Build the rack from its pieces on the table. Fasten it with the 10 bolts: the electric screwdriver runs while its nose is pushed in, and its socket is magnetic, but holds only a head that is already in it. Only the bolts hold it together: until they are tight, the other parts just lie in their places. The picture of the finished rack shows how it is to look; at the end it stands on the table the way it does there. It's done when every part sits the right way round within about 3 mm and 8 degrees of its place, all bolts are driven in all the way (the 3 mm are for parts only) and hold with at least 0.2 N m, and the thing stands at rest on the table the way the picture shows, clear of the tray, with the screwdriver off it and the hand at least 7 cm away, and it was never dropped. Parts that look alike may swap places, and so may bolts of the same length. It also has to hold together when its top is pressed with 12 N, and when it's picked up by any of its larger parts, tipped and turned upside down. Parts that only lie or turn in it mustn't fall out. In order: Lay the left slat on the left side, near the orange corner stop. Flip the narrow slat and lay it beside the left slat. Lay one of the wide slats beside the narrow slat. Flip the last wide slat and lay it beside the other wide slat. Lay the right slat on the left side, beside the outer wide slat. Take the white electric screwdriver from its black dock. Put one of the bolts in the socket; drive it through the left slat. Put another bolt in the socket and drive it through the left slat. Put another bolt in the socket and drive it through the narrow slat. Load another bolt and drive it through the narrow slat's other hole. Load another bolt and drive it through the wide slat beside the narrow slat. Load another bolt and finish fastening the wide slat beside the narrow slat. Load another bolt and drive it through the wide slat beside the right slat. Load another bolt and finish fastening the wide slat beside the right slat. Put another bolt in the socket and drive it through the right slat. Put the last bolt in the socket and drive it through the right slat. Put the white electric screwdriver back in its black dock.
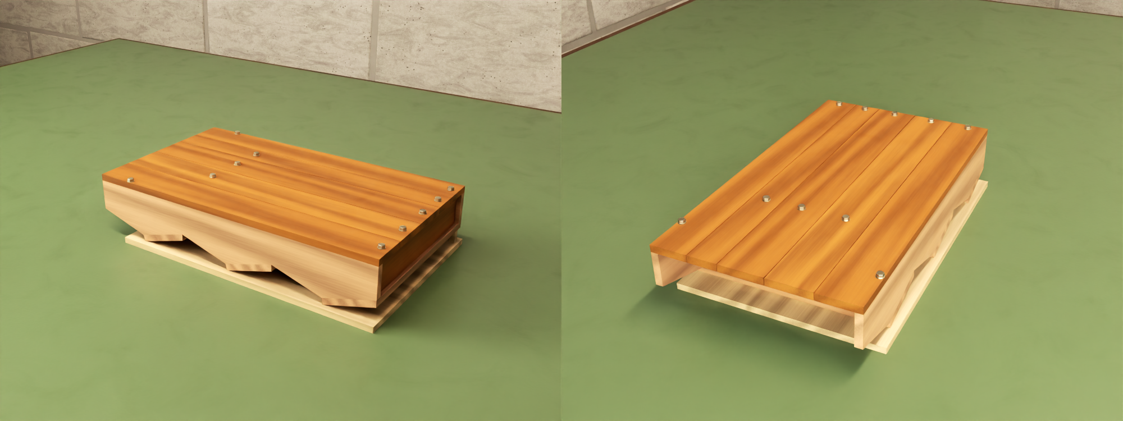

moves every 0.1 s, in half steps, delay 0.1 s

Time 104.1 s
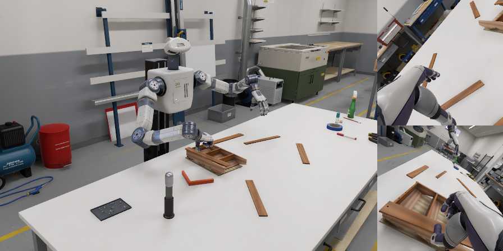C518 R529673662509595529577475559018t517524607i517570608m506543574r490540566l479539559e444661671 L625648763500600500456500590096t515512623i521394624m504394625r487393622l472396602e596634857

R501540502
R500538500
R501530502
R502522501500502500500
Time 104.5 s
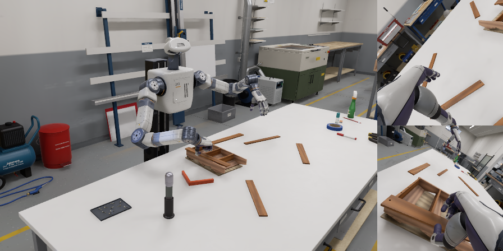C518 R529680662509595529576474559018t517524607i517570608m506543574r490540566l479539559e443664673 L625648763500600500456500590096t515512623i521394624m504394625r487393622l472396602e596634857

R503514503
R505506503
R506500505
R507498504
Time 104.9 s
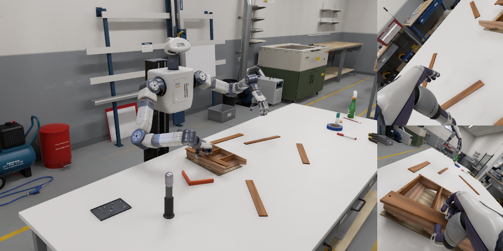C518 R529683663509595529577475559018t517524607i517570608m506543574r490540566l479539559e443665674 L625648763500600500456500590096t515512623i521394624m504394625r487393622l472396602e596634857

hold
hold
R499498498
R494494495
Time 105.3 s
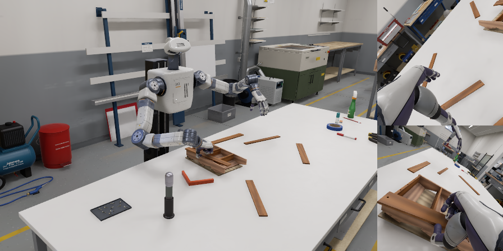C518 R530683663509595529577475559018t517524607i517570608m506543574r490540566l479539559e443665674 L625648763500600500456500590096t515512623i521394624m504394625r487393622l472396602e596634857

R492484494
R494470495
R498460499
R500454500
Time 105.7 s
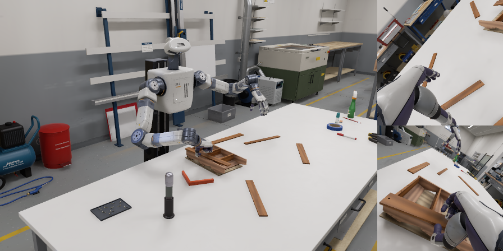C518 R529680663509595529577474558018t517524607i517570608m506543574r490540566l479539559e443664673 L625648763500600500456500590096t515512623i521394624m504394625r487393622l472396602e596634857

R501458502
R501464502
R499478502
hold
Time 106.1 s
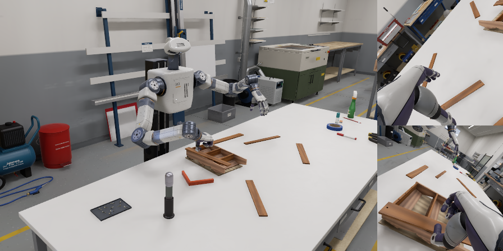C518 R529671663509595529577475559018t517524607i517570608m506543574r490540566l479539559e444661671 L625648763500600500456500590096t515512623i521394624m504394625r487393622l472396602e596634857

hold
hold
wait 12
R499500498
R494498493500506500500
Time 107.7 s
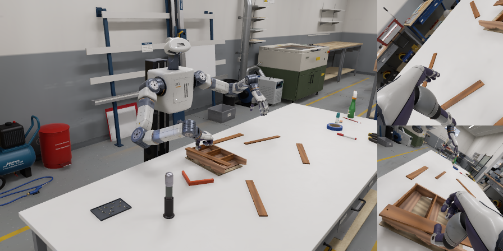C518 R529671663509595529577474559018t517524607i517570608m506543574r490540566l479539559e444661671 L625648763500600500456500590096t515512623i521394624m504394625r487393622l472396602e596634857

R486498487500516500500
R475500478500530500500
R466502470500540500500
R457502460500552500500
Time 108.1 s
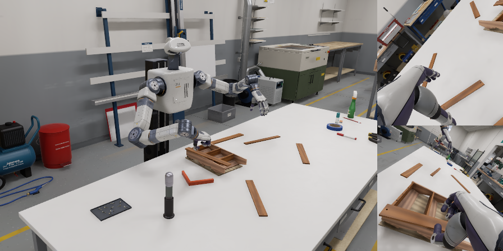C518 R526671660513595528584475548018t517524607i517570608m506543574r490540566l479539559e439662672 L625648763500600500456500590096t515512623i521394624m504394625r487393622l472396602e596634857

R452502456499560498500
R449502454499564498500
R449500454500564500500
R451502454500562500500e436508544
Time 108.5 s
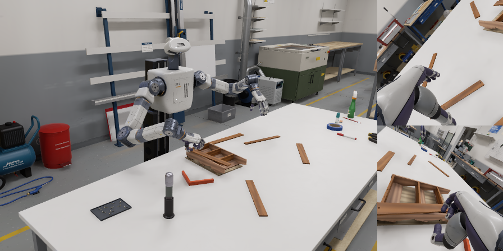C518 R517671651524595520596474511018t517524607i517570608m506543574r490540566l479539559e423663677 L625648763500600500456500590096t515512623i521394624m504394625r487393622l472396602e596634857

R454502455500562500500
R453504453500564500500
R454502455500562500500
R457502458500556500500
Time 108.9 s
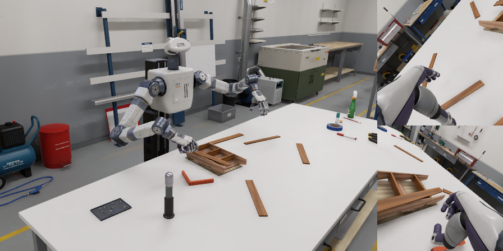C518 R508671641530595509592474470018t517524607i517570608m506543574r490540566l479539559e412664686 L625648763500600500456500590096t515512623i521394624m504394625r487393622l472396602e596634857

R465500466498548501500
R474500476498536501500
R483500486498524501500
R491502492
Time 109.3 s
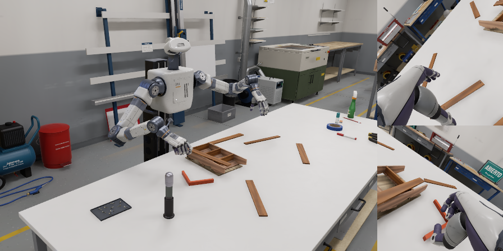C518 R502671635532595499579473444018t517524607i517570608m506543574r490540566l479539559e408666692 L625648763500600500456500590096t515512623i521394624m504394625r487393622l472396602e596634857

hold
R500500500
hold
hold
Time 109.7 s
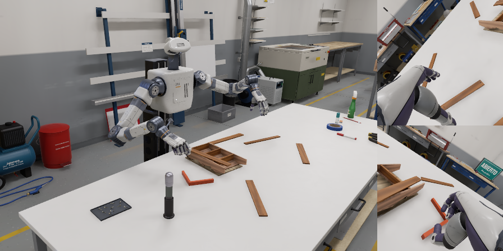C518 R501671634531595498577473442018t517524607i517570608m506543574r490540566l479539559e407667693 L625648763500600500456500590096t515512623i521394624m504394625r487393622l472396602e596634857

hold
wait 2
B500502499
B500509495
B500521489
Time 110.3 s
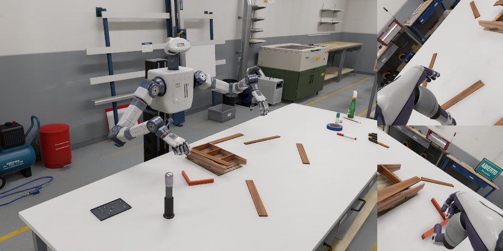C518 R501671634531595498577473442018t517524607i517570608m506543574r490540566l479539559e407667693 L625648763500600500456500590096t515512623i521394624m504394625r487393622l472396602e596634857

B500534482
B500545476
B499554471
B497561467
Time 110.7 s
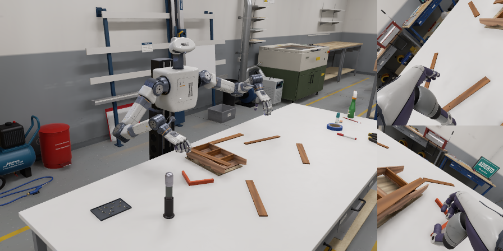C518 R503671646531595496573473437018t517524607i517570608m506543574r490540566l479539559e414667711 L635648765500600500462500593096t515512623i521394624m504394625r487393622l472396602e613634862

B495566464
B494567464
B493567464
B491563465
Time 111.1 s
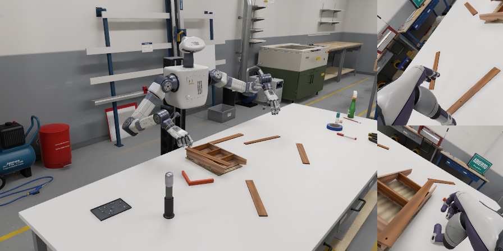C518 R506671665531595493566473430018t517524607i517570608m506543574r490540566l479539559e424667740 L650648771500600500472500596096t515512623i521394624m504394625r487393622l472396602e638634869

B490557468
B490550472
B491541478
R499502498 B493529484
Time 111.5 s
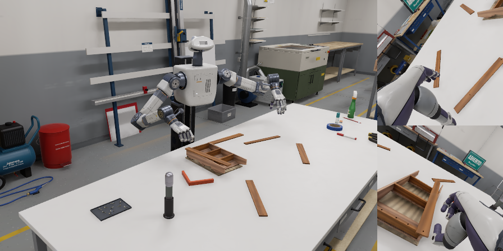C518 R508671680530595490560473425018t517524607i517570608m506543574r490540566l479539559e431667758 L660648775500600500479500598096t515512623i521394624m504394625r487393622l472396602e653634873

B496517490
R497504497502500499500
hold
hold
